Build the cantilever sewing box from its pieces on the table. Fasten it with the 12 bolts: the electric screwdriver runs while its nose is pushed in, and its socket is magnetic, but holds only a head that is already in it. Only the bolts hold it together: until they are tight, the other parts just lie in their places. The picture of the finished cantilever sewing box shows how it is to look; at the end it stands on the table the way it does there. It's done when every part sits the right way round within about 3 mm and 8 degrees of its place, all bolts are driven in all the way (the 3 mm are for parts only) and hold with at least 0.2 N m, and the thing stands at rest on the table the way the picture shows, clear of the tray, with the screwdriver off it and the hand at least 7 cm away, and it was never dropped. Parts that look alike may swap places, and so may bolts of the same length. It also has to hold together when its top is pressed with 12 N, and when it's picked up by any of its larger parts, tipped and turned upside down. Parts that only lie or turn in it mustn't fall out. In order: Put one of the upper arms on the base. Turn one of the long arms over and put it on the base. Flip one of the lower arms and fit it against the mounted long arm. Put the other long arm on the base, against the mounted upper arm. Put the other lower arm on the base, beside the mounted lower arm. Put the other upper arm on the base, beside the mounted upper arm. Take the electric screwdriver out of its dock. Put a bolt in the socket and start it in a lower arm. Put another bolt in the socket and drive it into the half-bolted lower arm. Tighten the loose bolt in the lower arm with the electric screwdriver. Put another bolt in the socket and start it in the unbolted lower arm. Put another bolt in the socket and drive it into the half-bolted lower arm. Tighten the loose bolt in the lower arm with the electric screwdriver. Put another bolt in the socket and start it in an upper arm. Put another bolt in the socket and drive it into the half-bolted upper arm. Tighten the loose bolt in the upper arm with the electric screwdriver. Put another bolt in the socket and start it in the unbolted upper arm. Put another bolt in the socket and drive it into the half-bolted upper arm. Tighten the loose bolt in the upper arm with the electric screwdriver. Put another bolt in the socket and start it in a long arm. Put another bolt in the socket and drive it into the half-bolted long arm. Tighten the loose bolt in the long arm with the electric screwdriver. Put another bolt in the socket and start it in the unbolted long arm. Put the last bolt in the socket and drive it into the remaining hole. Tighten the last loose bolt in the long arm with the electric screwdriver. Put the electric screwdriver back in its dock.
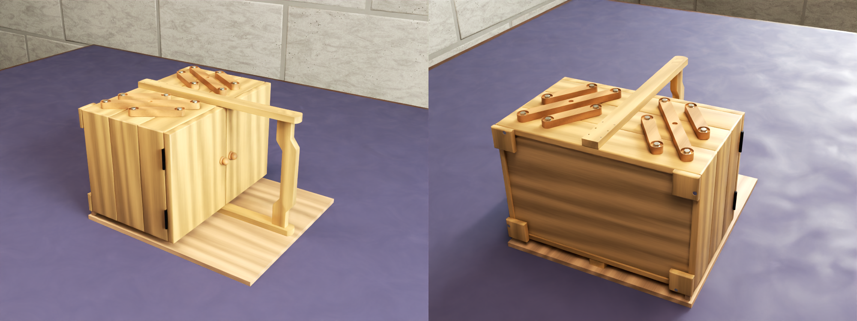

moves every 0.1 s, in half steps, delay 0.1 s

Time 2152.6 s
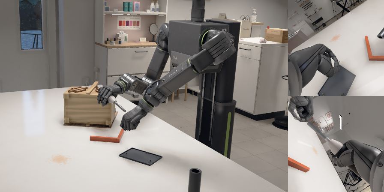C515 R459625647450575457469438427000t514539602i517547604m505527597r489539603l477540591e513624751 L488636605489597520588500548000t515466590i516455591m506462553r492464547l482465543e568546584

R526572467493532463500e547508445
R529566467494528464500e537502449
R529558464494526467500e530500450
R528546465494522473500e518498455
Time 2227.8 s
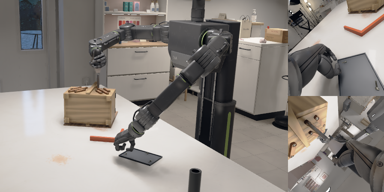C515 R439588697460521411591517463000t513539602i516547604m504528597r489539603l476540591e477555803 L485653593505597522597500477003t514472591i515449592m506463562r492466556l483468550e556559589

hold
hold
hold
hold
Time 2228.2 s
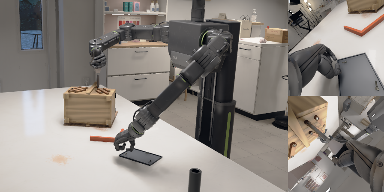C515 R440588697460521411591517463000t513539602i516547604m504528597r489539603l476540591e477555803 L485653593505597522597500477003t514472591i515449592m506463562r492466556l483468550e556559589

R501504501
hold
hold
hold
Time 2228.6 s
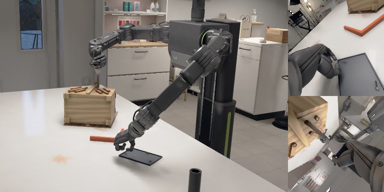C515 R439588697460521411591517463000t513539602i516547604m504528597r489539603l476540591e477555803 L485653593505597522597500477003t514472591i515449592m506463562r492466556l483468550e556559589

Rt498511495
hold
Rt498511496
hold
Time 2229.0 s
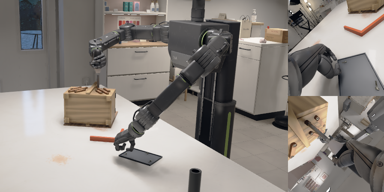C515 R439588697460521411591517463000t513539602i516547604m504528597r489539603l476540591e477555803 L485653593505597522597500477003t514472591i515449592m506463562r492466556l483468550e556559589

R501504501
hold
hold
hold
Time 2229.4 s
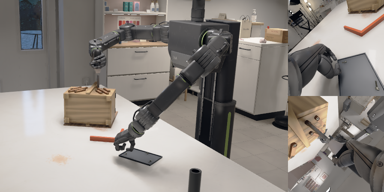C515 R439588697460521411591517463000t513538602i516547604m504528597r489539603l476540591e477555803 L485653593505597522597500477003t514472591i515449592m506463562r492466556l483468550e556559589

hold
hold
R503498500
R503496500
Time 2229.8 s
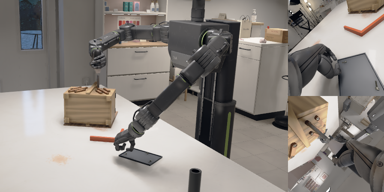C515 R439588697460521411591517463000t513538602i516547604m504528597r489539603l476540591e477555803 L485653593505597522597500477003t514472591i515449592m506463562r492466556l483468550e556559589

R501494501
hold
hold
hold
R504498502
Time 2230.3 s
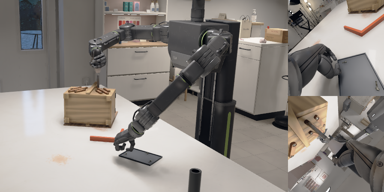C515 R439588697460521411591517463000t513538602i516547604m504528597r489539603l476540591e477555803 L485653593505597522597500477003t514472591i515449592m506463562r492466556l483468550e556559588

Rl501498499
R503498500
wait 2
R503494500
R503492500
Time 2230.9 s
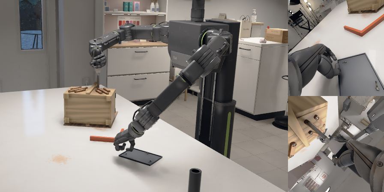C515 R439588697460521411591517463000t513539602i516547604m504528597r489539603l476539591e477555803 L485653593505597522597500477003t514472591i515449592m506463562r492466556l483468550e556558588

R503490500
R503490500i501490496l500499500
hold
hold
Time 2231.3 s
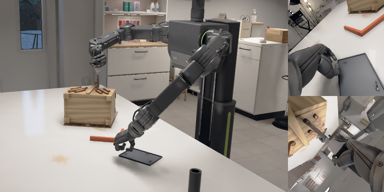C515 R440586697460520411591517463000t513538602i518546604m504528597r489539603l476540591e477555803 L485653593505597522597500477003t514472591i515449592m506463562r492466556l483468550e556558588

R501496501i499492497
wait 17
Rl500498499
hold
hold
hold
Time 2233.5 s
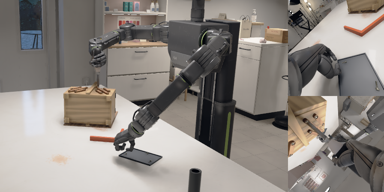C515 R439586697460520411591517463000t513539602i517548605m504528597r489539603l476540591e477555803 L485653593505597522597500477003t514472591i515449592m506463562r492466556l483468550e556558588

Rl499499500
hold
hold
hold
hold
hold
hold
hold
hold
hold
hold
hold
hold
hold
hold
hold
hold
hold
hold
hold
hold
Ri500492498
hold
hold
Ri500491496
Ri500491497
Ri500491497
Rt497512495
hold
Rl500498499
hold
hold
hold
Rl499499500
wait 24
Ri500490496
hold
hold
Rt498511496i500491497
hold
hold
hold
hold
hold
hold
hold
hold
hold
hold
hold
hold
hold
hold
hold
hold
hold
hold
hold
L503500503499500501500
L505502506493500501500
Rt498512495 L507504513486500502500
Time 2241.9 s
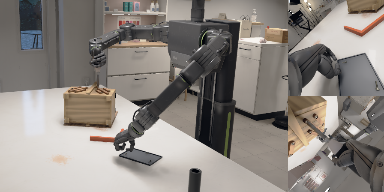C515 R439586697460520411591517463000t513539602i517547604m504528597r489539603l476540591e477555803 L485653593505598521597500477003t514472591i515449592m506463562r492466556l483468550e556558588

Rl500498500 L508508520477502505500
L511512526471502508500
L511514526471502508500
Rt498511496 L511514523476502506500
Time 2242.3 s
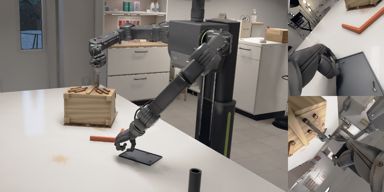C515 R439586697460520411591517463000t513539602i517547604m504528597r489539603l476540592e477555803 L486655596502600509597500477003t514472591i515449592m506463562r492466556l483468550e557556588

L505512514484502504500
L504510507491502503500
Rl501498499 L503508503
L504506499
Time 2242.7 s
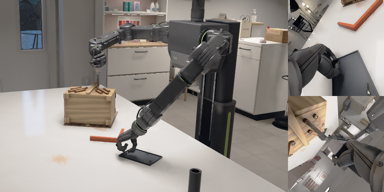C515 R439586697460520411591517463000t513539602i517547604m504528597r489539603l476540592e477555803 L487657598500600500597500476003t514472591i515449592m506463562r492466556l483468550e556556588

L507504496
L512500492
L512500492
L509498492
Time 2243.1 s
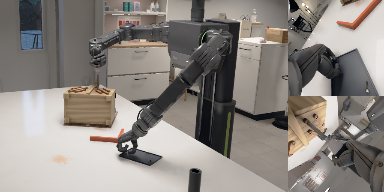C515 R439586697460520411591517463000t513539602i517547604m504528597r489539603l476540591e477555803 L487658597500600500597500476003t514472591i515449592m506463562r492466556l483468550e557557588

L506500492
L506500492
L506500492
L506500492
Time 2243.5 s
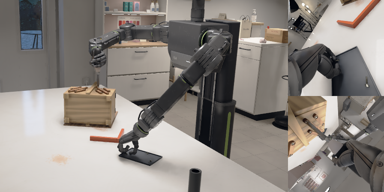C515 R439586697460520411591517463000t513539602i517547604m504528597r489539603l476540591e477555803 L488658596500600500597500475003t514472591i515449592m506463562r492466556l483468550e558557588

L504498493
L503498492
hold
hold
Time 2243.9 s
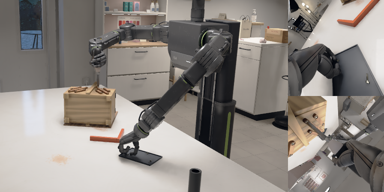C515 R439586697460520411591517463000t513539602i517547604m504528597r489539603l476540591e477555803 L489658594500600500597500476003t514472591i515449592m506463562r492466556l483468550e559557587

Rm501500500
hold
hold
Rm500498499
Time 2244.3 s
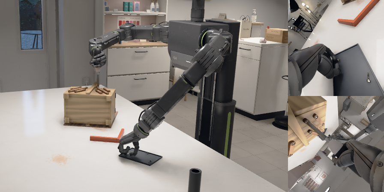C515 R439586697460520411591517463000t513539602i517547604m505528597r489539603l476540591e477555803 L489658594500600500597500476003t514472591i515449592m506463562r492466556l483468550e559557587

Rm500498498
hold
Rt499511495m500499499
hold
Rl501498499
hold
Rt498510496 L501498501
Rl500499500 L501492501500498500500
L497488500501494501500
L492484500501486504500
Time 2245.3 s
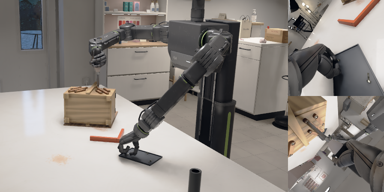C515 R439586697460520411591517463000t513539602i517547604m505528597r489539603l477540591e477555803 L488657594499600500597501477003t514472591i515449592m506463562r492466556l483468550e559557587

L483482500503478506500
L476482498503468509500
L470482498504460510500
L470486498505456511500e489500505
